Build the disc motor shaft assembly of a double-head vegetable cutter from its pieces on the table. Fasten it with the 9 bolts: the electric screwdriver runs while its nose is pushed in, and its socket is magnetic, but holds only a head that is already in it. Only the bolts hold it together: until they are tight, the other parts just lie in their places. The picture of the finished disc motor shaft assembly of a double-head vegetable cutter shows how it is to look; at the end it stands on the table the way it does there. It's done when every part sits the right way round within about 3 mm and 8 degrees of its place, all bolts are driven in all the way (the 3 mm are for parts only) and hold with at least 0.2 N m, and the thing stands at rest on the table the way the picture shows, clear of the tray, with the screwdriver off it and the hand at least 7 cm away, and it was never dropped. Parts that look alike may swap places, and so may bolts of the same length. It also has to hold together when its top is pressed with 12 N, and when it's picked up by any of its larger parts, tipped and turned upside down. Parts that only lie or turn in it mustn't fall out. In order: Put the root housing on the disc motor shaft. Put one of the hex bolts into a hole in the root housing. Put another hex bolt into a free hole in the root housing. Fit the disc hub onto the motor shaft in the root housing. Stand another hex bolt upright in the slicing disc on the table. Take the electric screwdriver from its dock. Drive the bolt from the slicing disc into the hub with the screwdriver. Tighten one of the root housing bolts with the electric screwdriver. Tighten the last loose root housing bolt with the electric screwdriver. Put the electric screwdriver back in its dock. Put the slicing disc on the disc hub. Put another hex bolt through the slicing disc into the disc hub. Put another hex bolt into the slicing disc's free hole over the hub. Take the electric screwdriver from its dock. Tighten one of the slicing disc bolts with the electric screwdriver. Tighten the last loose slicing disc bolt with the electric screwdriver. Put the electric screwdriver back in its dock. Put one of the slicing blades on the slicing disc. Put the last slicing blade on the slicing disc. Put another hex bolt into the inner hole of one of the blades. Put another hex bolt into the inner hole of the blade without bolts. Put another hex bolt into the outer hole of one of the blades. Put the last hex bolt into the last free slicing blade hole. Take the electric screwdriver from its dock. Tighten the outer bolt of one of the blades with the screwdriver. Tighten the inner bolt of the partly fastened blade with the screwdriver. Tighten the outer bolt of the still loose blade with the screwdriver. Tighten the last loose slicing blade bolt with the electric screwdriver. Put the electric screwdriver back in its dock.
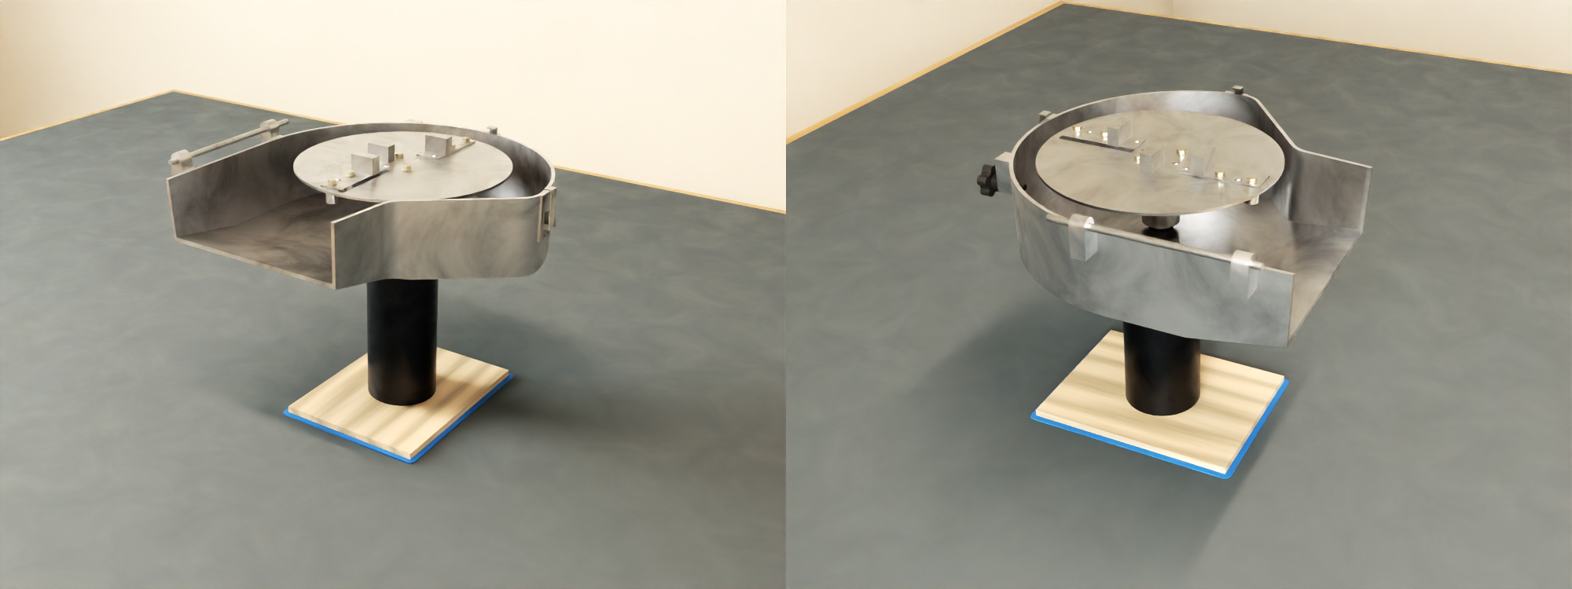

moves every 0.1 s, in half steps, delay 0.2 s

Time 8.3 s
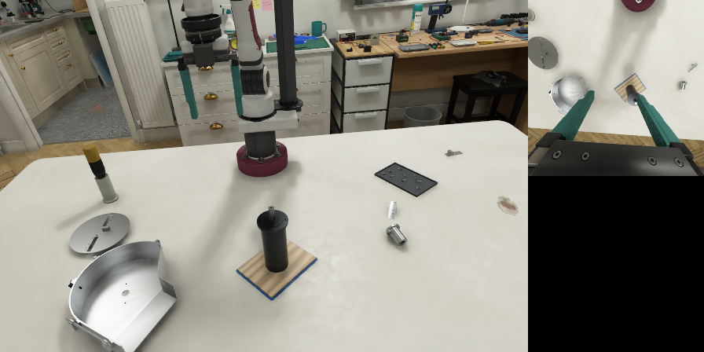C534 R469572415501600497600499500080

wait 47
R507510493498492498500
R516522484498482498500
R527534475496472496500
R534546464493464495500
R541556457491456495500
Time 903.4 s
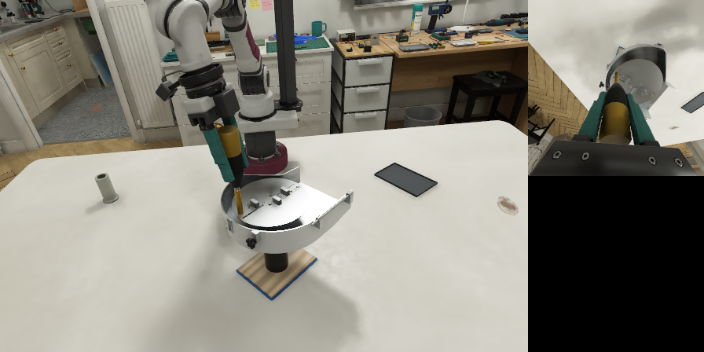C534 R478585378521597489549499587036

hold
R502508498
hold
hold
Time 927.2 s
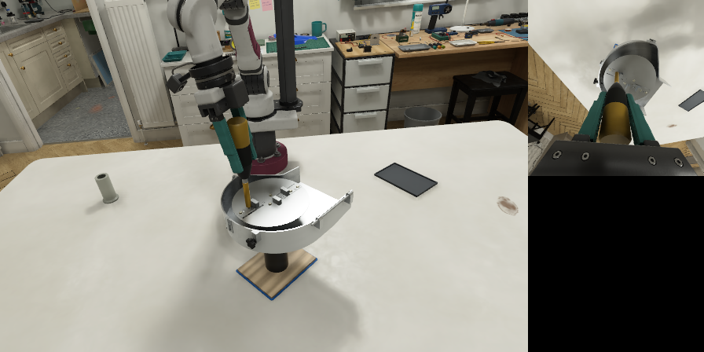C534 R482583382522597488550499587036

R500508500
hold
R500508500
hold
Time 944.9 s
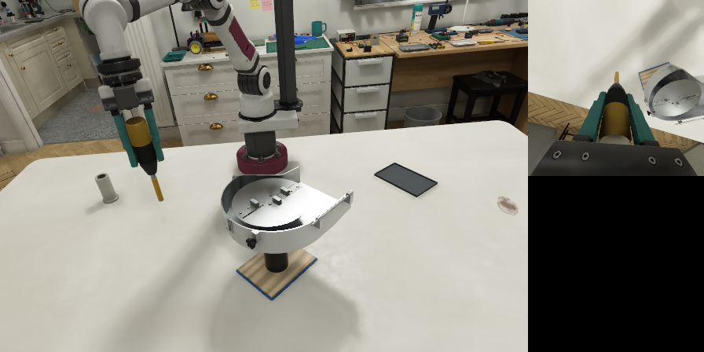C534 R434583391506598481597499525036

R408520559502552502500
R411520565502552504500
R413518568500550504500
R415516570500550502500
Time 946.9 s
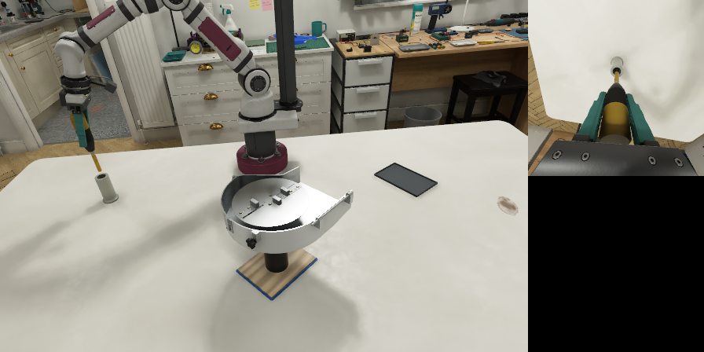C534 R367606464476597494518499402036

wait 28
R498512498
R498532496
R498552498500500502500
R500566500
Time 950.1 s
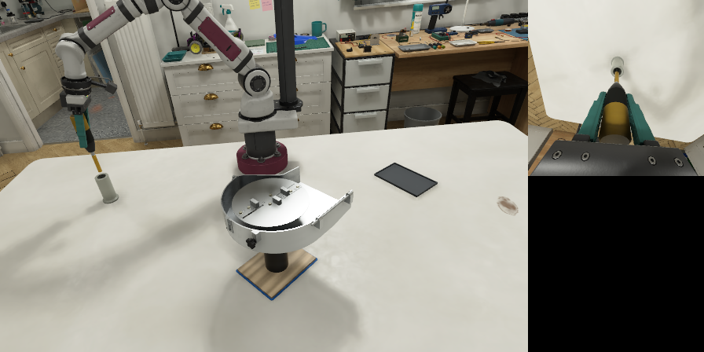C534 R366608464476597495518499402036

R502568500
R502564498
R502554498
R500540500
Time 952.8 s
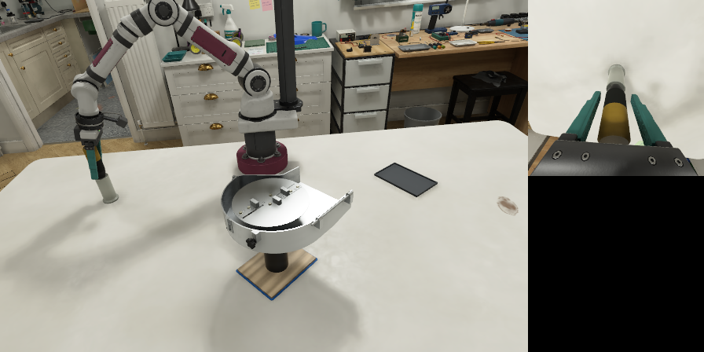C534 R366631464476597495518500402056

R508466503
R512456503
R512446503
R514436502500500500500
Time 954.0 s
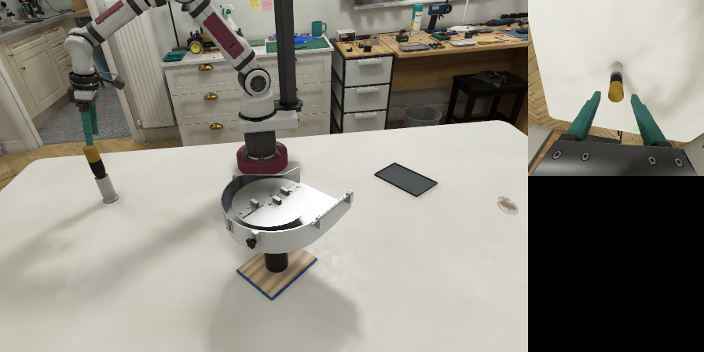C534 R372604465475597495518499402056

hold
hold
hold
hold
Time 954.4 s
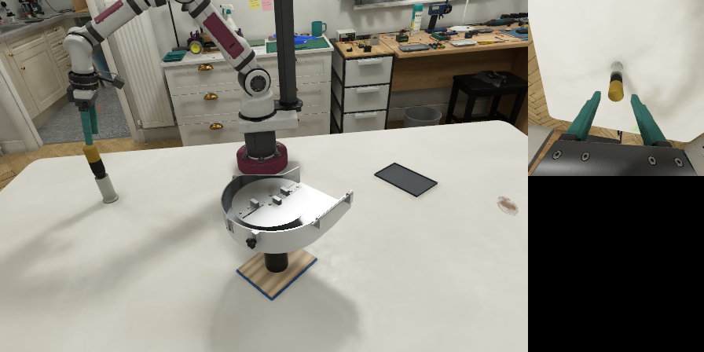C534 R372604465475597495518500402056

hold
hold
hold
hold
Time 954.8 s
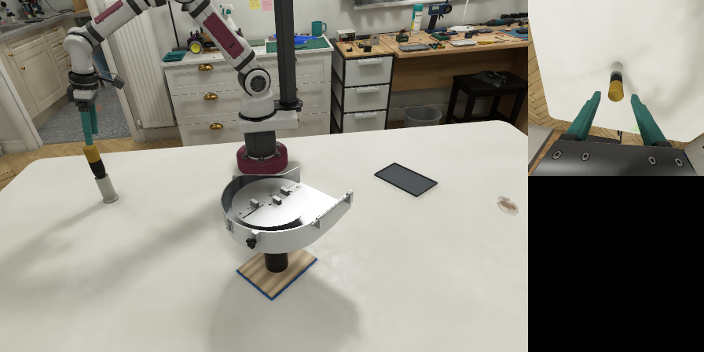C534 R372604465475597495518500402056

done
